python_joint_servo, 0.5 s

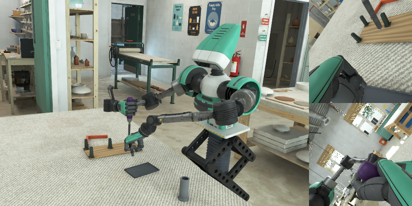R joints 59 31 -41 67 148 -93 8, 467 -77 304, -86 49 11, 50 86 8, 0, tips 35 63 103, 19 35 71, 5 36 68, -9 33 63, -22 32 60. L joints 97 33 -105 92 74 -38 22, 557 21 79, 1 0 -100, -70 72 0, 0, tips 21 -44 81, 18 -48 124, 6 -43 74, -10 -40 66, -22 -39 60. Torso joints 227. Base. Camera 1135 1193 686, -49 -84 -25, -87 49 5
right.servo_j([1.023, 0.534, -0.717, 1.177, 2.579, -1.618, 0.137])
right.gripper.move(0.000)
right.move_thumb(0.035, 0.063, 0.103)
right.move_index(0.019, 0.035, 0.071)
right.move_middle(0.005, 0.036, 0.068)
right.move_ring(-0.009, 0.033, 0.063)
right.move_little(-0.022, 0.032, 0.060)
left.servo_j([1.685, 0.581, -1.841, 1.614, 1.286, -0.666, 0.390])
left.gripper.move(0.000)
left.move_thumb(0.021, -0.044, 0.081)
left.move_index(0.018, -0.048, 0.124)
left.move_middle(0.006, -0.043, 0.074)
left.move_ring(-0.010, -0.040, 0.066)
left.move_little(-0.022, -0.039, 0.060)
torso.move(0.227)
base.move(0.000, 0.000, 0.000)

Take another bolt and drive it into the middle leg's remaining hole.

right.servo_j([1.025, 0.536, -0.718, 1.186, 2.575, -1.612, 0.138])
right.move_thumb(0.034, 0.065, 0.102)
right.move_index(0.022, 0.045, 0.055)
right.move_middle(0.007, 0.045, 0.056)
right.move_ring(-0.011, 0.045, 0.056)
right.move_little(-0.022, 0.042, 0.049)
left.servo_j([1.687, 0.586, -1.841, 1.622, 1.285, -0.668, 0.392])
left.move_index(0.018, -0.048, 0.125)
base.move(0.036, -0.112, 0.000)
